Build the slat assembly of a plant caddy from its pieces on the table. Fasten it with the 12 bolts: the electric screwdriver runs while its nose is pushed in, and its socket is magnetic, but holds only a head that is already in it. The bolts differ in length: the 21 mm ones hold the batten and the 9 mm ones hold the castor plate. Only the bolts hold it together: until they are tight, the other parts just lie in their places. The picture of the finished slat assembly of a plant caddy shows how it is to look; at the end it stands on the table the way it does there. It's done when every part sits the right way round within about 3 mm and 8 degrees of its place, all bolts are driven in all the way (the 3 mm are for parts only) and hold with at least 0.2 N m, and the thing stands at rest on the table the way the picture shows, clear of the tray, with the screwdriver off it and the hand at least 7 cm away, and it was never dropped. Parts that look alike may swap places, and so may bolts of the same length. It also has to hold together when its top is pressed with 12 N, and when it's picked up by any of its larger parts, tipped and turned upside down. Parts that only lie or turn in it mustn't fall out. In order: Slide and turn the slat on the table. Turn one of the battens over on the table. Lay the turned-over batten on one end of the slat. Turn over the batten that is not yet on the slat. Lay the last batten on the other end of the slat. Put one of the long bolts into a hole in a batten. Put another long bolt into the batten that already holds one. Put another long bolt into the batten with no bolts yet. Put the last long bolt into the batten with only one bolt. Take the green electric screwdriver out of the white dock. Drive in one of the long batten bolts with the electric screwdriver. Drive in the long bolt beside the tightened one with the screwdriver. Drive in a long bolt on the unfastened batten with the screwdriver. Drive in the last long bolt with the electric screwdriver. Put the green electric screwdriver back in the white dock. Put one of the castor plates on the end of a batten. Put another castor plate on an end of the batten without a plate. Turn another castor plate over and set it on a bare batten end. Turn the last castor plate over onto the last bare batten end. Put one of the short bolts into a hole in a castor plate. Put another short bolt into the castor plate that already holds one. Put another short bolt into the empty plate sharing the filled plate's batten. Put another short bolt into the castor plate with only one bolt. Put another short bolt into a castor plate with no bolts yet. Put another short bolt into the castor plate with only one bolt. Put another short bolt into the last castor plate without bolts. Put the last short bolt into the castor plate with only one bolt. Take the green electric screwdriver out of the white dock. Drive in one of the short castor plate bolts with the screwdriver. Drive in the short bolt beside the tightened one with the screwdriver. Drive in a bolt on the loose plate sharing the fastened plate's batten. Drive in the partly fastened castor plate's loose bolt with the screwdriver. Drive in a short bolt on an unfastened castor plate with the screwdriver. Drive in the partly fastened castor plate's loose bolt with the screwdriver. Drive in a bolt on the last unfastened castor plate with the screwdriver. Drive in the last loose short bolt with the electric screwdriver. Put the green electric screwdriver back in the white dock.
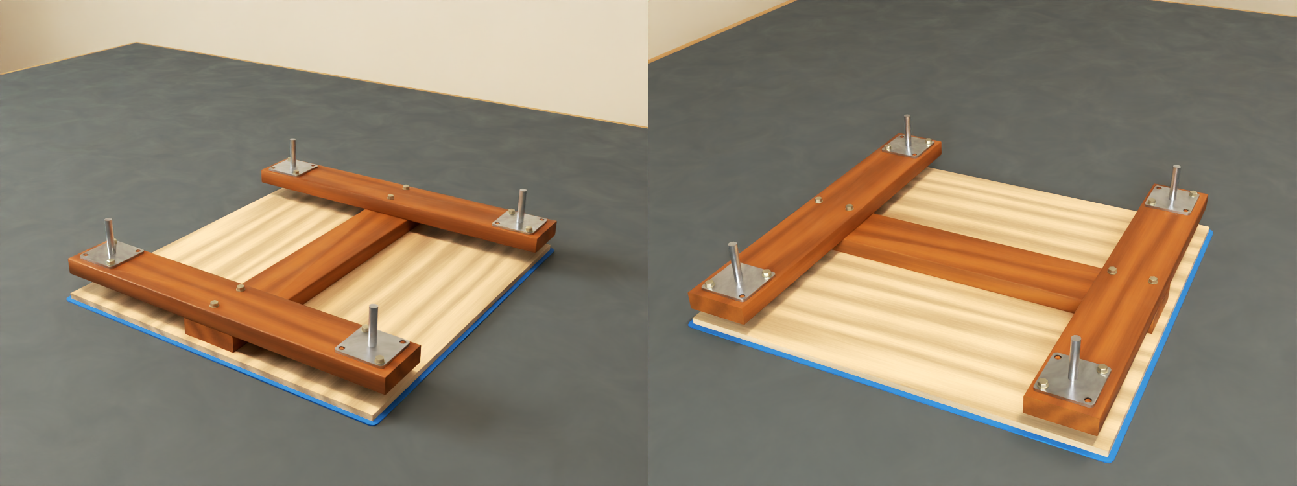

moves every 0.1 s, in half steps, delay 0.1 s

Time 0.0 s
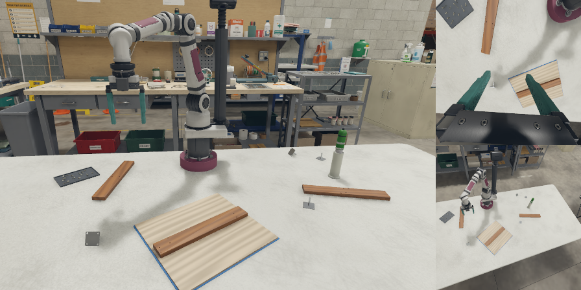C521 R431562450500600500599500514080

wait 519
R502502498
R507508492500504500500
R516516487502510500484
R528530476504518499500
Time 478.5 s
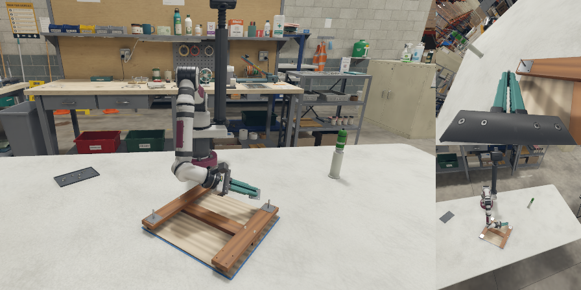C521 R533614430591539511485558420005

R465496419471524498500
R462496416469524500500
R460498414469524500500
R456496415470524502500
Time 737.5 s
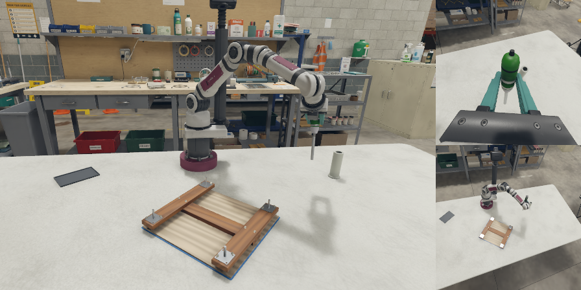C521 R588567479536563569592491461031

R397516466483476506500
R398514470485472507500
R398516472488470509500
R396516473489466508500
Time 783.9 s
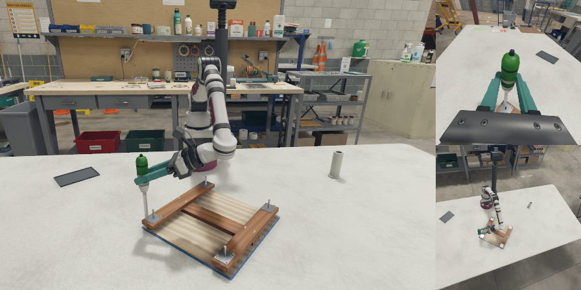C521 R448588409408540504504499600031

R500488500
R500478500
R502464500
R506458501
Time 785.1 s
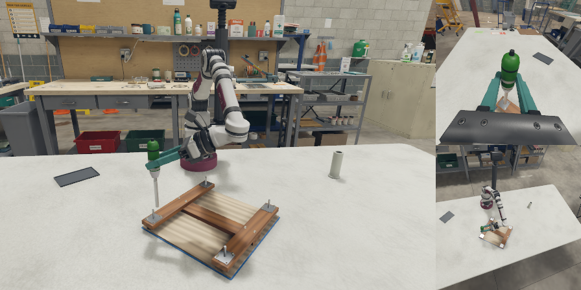C521 R456579411409541503504500600031

R500504500
hold
hold
hold
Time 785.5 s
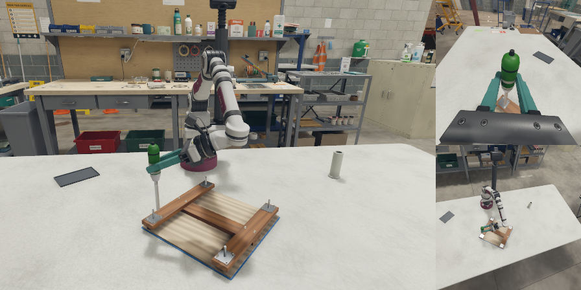C521 R456581411409541503504500600031

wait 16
R502502500
R504508499
R506512501
R507516503
R505514503
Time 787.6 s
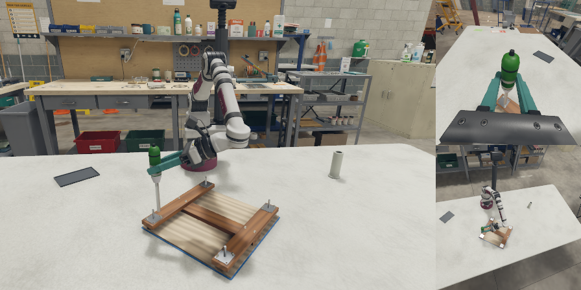C521 R457582411409541504504500600031

R504510501
R502508500
R500508498
R500508500
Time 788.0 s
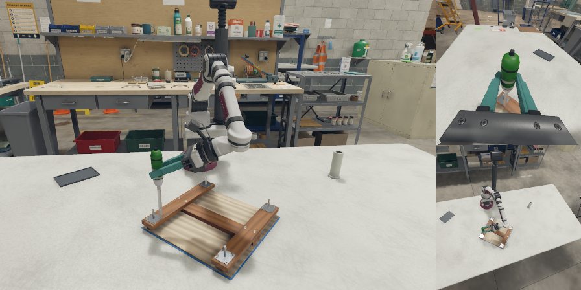C521 R457585411409541504504500600031

R500508500
R500508500
R500510502
R498510500
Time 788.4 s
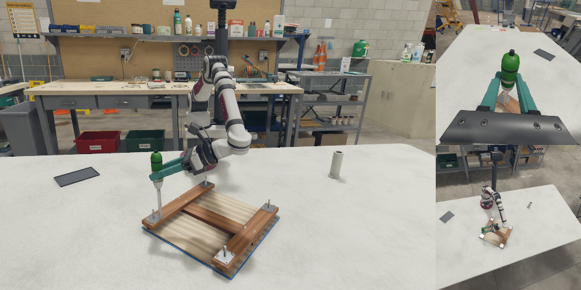C521 R457586411409541503504500600031

hold
R500504500
R500504500
R500504498
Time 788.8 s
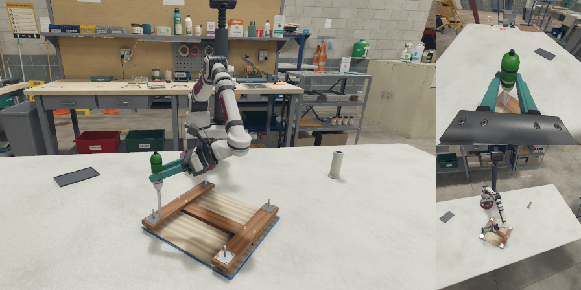C521 R457587411409541503504500600031

hold
R500506500
hold
hold
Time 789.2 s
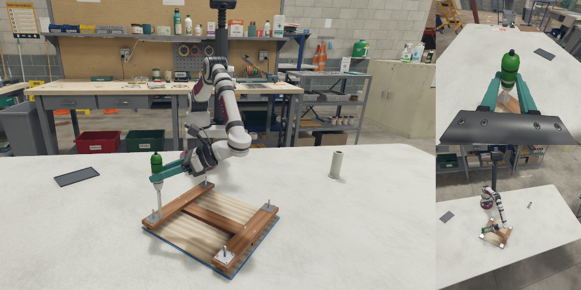C521 R457587411409541504504500600031

R498506500
hold
R500506500
hold
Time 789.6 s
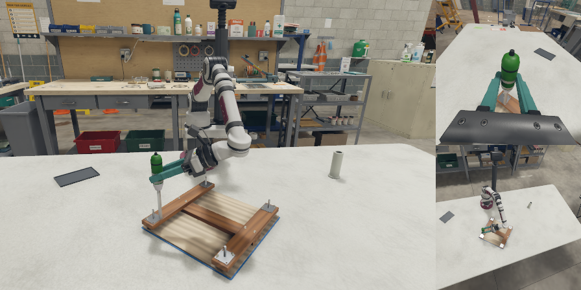C521 R457588411409541503504500600031

hold
hold
hold
hold
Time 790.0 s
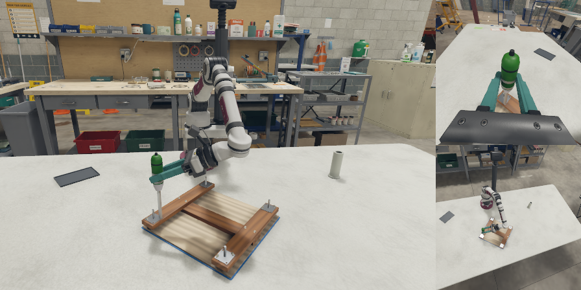C521 R457588411409540504504500600031

hold
hold
hold
hold
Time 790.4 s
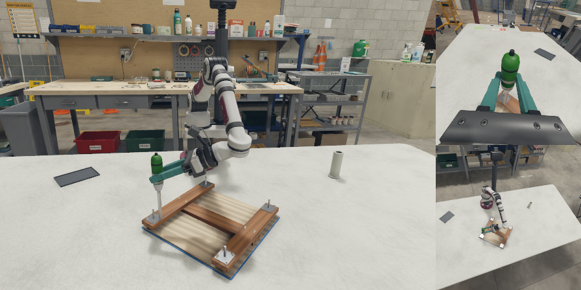C521 R457588411409540504504500600031

hold
R500506500
hold
R500506500
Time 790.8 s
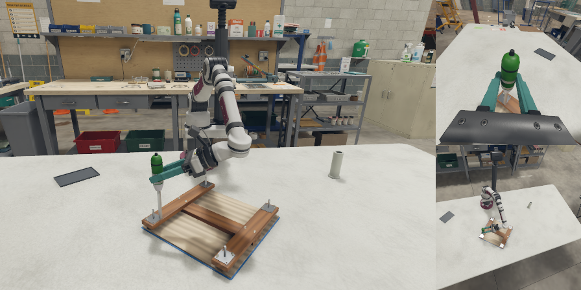C521 R457588411409540504504500600031

hold
hold
hold
hold
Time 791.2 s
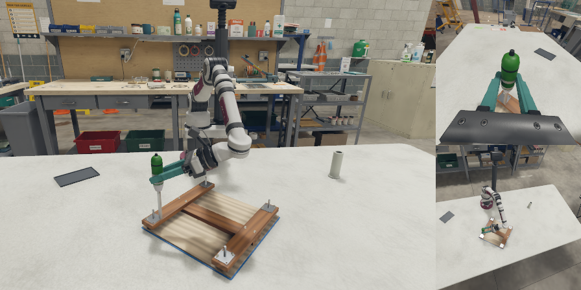C521 R457588411409540503503499600031

hold
R498506500
hold
hold
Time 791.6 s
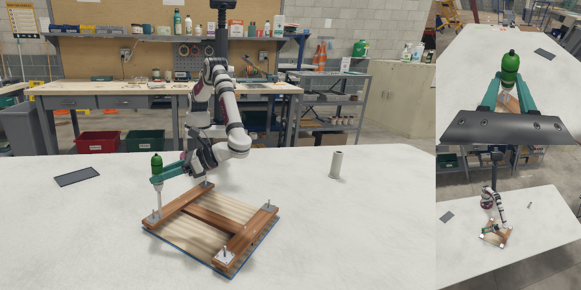C521 R457588411409540503504499600031

R500504500
hold
hold
hold
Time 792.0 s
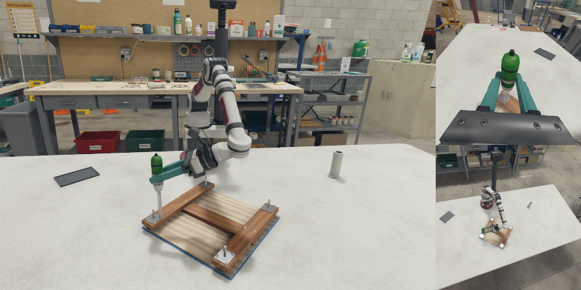C521 R457588411409540504504499600031

hold
hold
hold
hold
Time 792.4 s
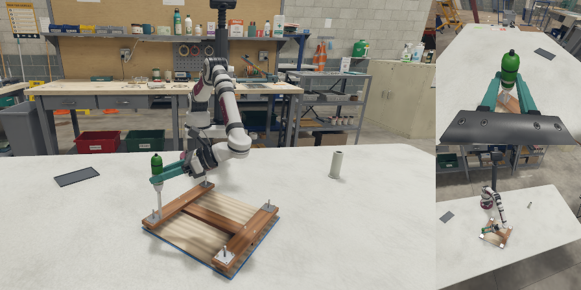C521 R457588411409540504504500600031

hold
hold
hold
hold
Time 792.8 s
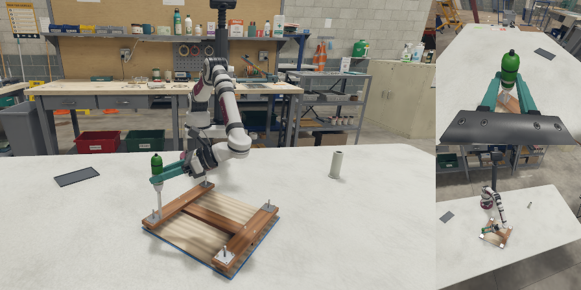C521 R457588411409540504504500600031

hold
hold
hold
hold
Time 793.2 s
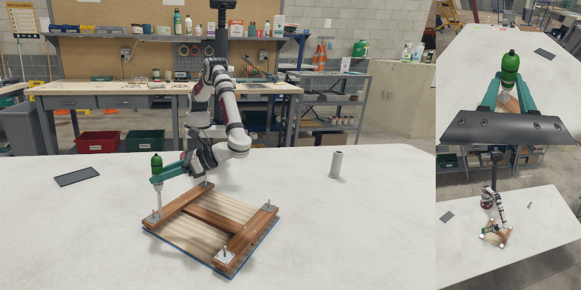C521 R457588411409540504504500600031

hold
hold
hold
hold
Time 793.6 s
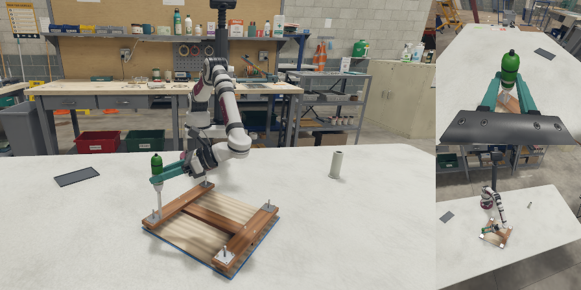C521 R457588411409540504504500600031

hold
hold
hold
hold
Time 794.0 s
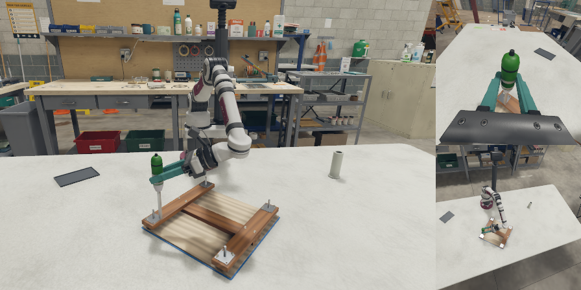C521 R457588411409540504504500600031

hold
hold
hold
hold
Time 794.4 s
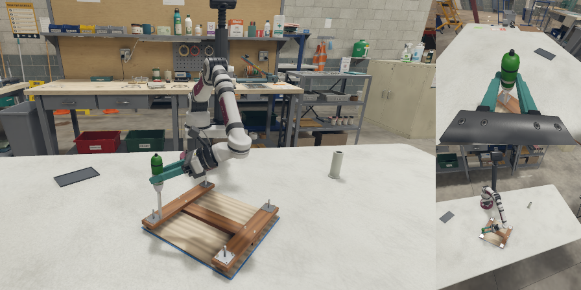C521 R457588411409540504504500600031

hold
hold
hold
hold
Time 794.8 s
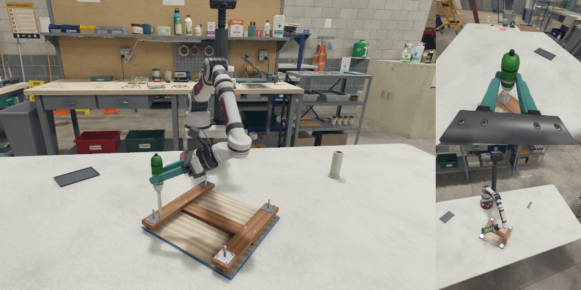C521 R457588411409540504504500600031

hold
hold
hold
hold
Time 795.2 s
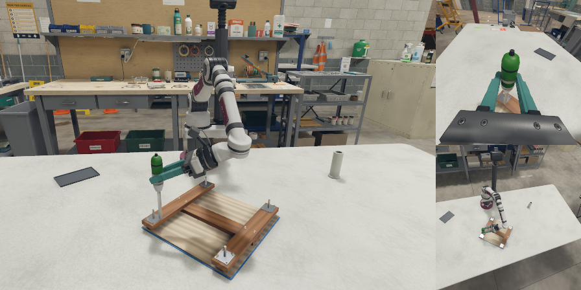C521 R457588411409540504504500600031

hold
hold
hold
hold
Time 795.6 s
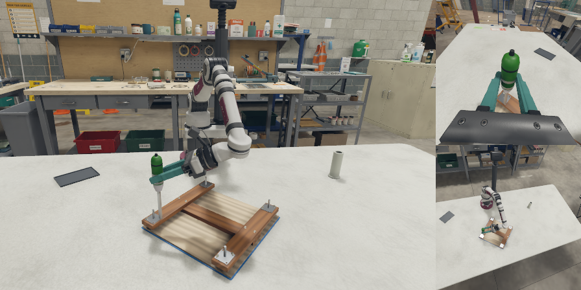C521 R457588411409540504504500600031

hold
hold
hold
hold
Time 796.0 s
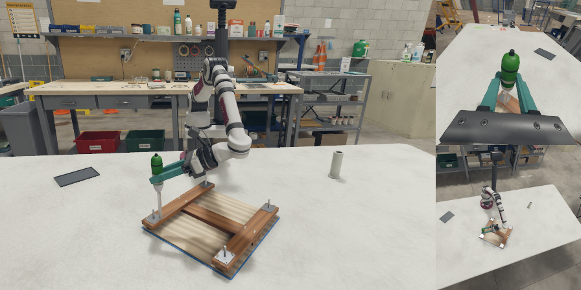C521 R457588411409540504504500600031

R500502500
R500498500
R500492500
R500486498
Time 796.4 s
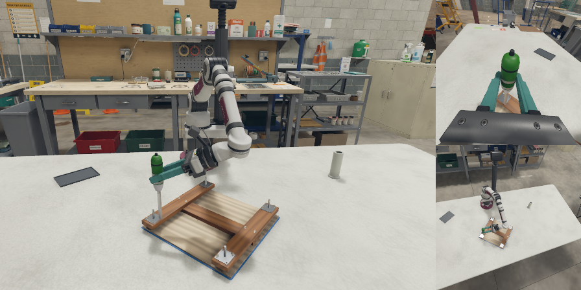C521 R457588411409540504504500600031

R505480493500498500500
R513474483500494500500
R526476468502488500500
R540482455504482499500
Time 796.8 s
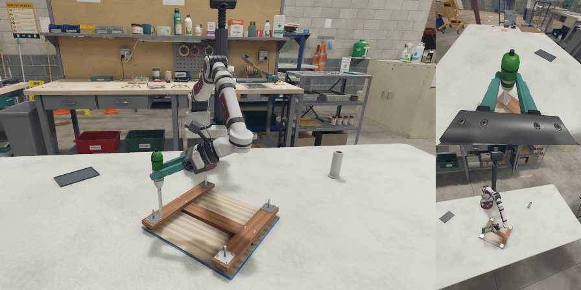C521 R459584409409541502502499600031

R553488442504476499500
R562490434504472499500
R565490429504472499500
R567492429502472500500
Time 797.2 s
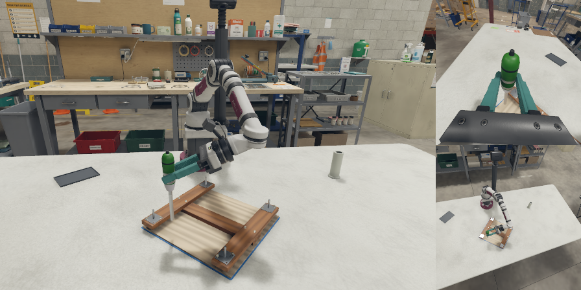C521 R469581397410542489486496599031

R569492430500472500500
R571490430498472500500
R572492436494474501500
R568496443494476501500
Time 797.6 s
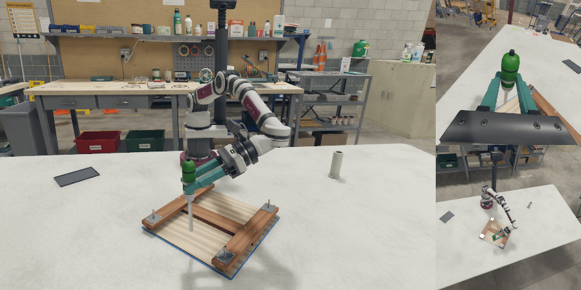C521 R484579382414542472467495594031

R556500456494482499500
R544504466494486499500
R528506478496490501500
R512508489
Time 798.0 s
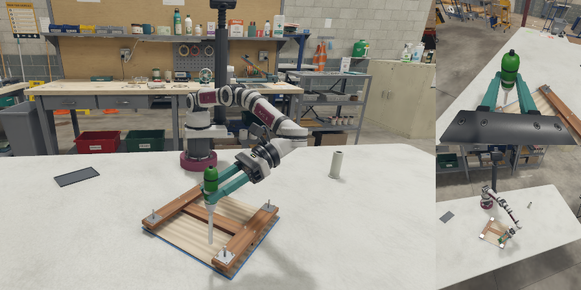C521 R497580372419541459454499589031

R505508497498498500500
hold
hold
hold
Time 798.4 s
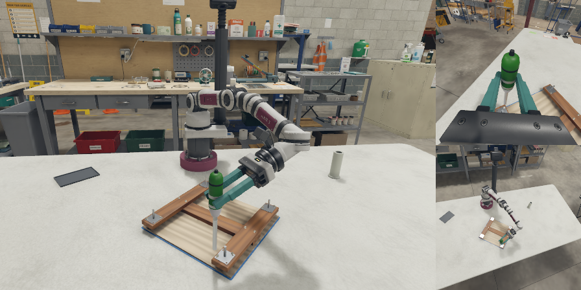C521 R498581371419540457453500588031

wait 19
R502500500
R504504501
R507510503
R509514502
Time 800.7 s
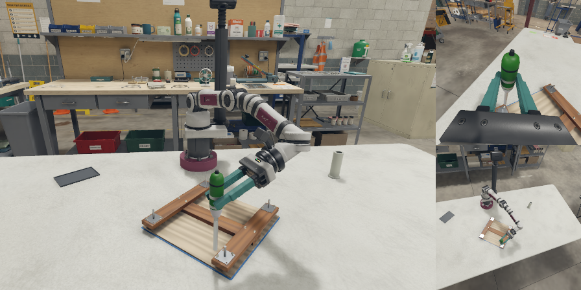C521 R499582372419540457453500588031

R509514502
R507512503
R504510501
R502508500
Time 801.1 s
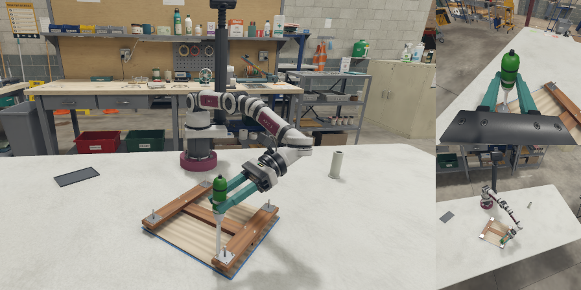C521 R500585372419540457453500588031

R500508500
R500508500
R500508500
R500510500
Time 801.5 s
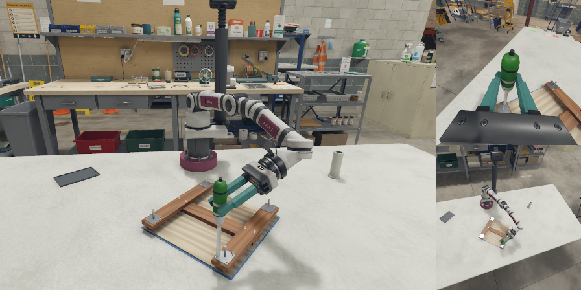C521 R500586372419540457453500588031

R498510500
hold
R496508501
hold
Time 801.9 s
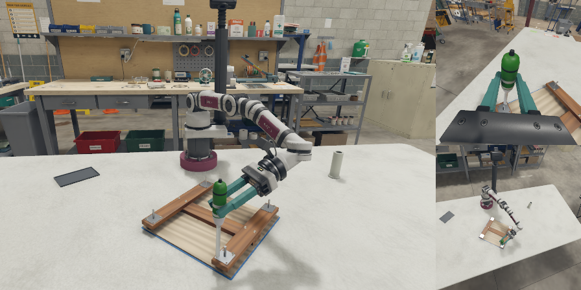C521 R500587372419539456453501588031

R496508503
hold
R500508500
hold
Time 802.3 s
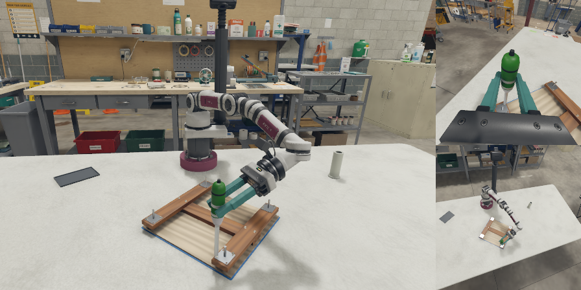C521 R500587372419540457453499588031

hold
hold
R500508500
hold
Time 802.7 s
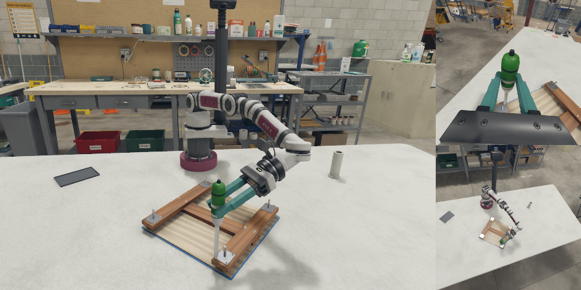C521 R500587372419540457453499588031

R500508498
hold
hold
hold
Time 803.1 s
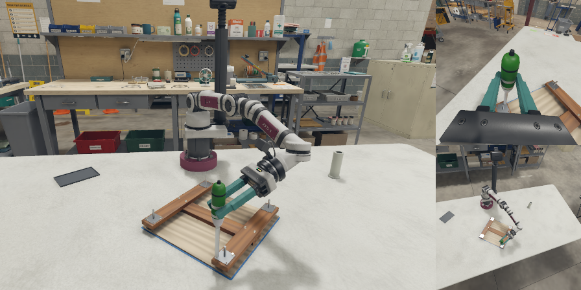C521 R500588372419540457453500588031

R500506500
hold
hold
hold
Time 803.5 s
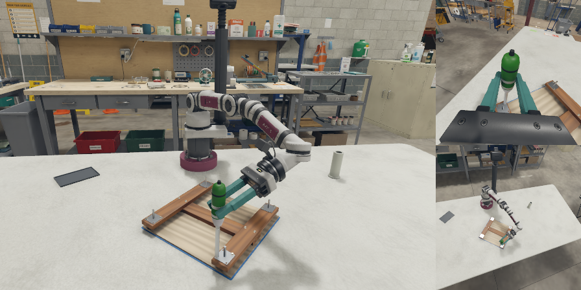C521 R500588372419540457453500588031

hold
hold
hold
R500506500
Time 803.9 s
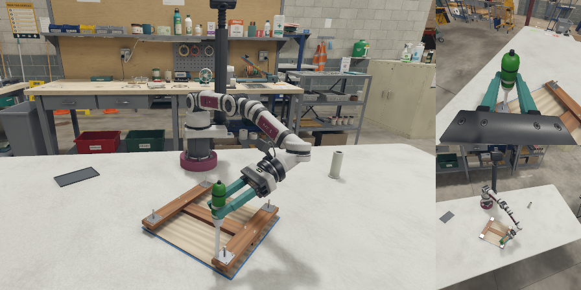C521 R500588372419540457453500588031

hold
hold
R498506500
hold
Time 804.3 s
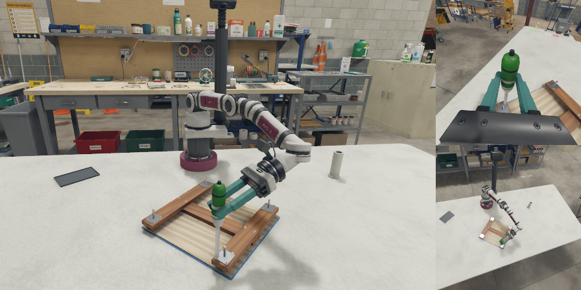C521 R500588372419540457453500588031

R500506500
hold
R500506500
hold
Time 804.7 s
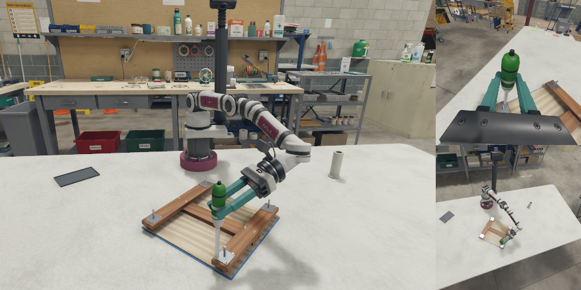C521 R500588372419540457453500588031

hold
hold
hold
hold
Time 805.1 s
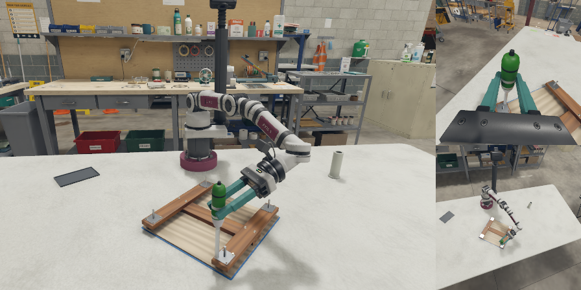C521 R500588372419540457453500588031

hold
hold
hold
hold
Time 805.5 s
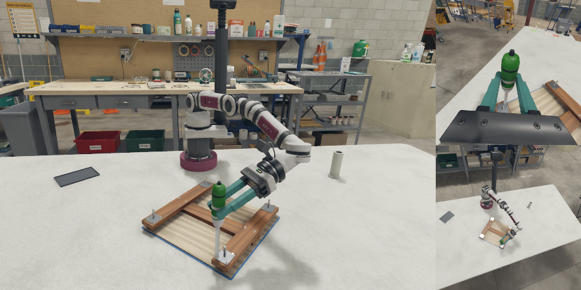C521 R500588372419540457453500588031

hold
hold
hold
hold
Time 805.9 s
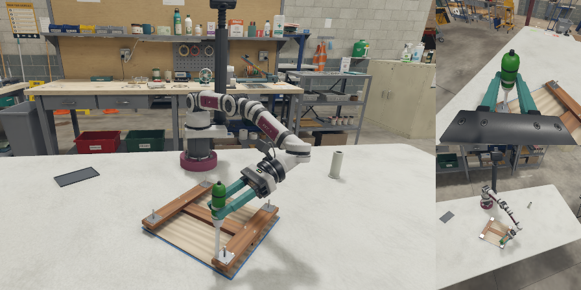C521 R500588372419540457453500588031

hold
R500502500
R500500500
R500492500
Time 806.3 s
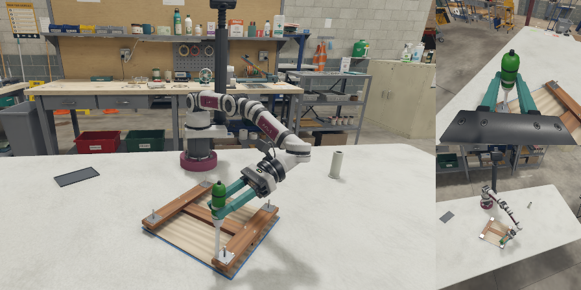C521 R500588372419540457453500588031

R500482500
R502466498
R506454499500496500500
R514452499498492500500
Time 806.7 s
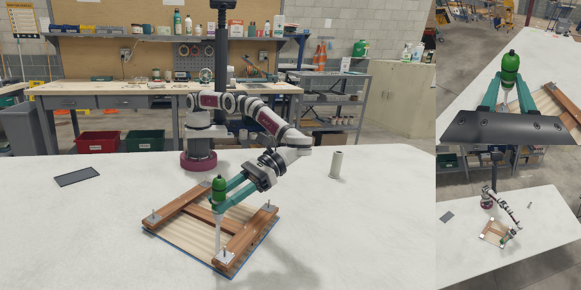C521 R500583372419541457453500588031

R524454499500486500500
R529470502500484500500
R531492504500482500500
R525512503500486500500
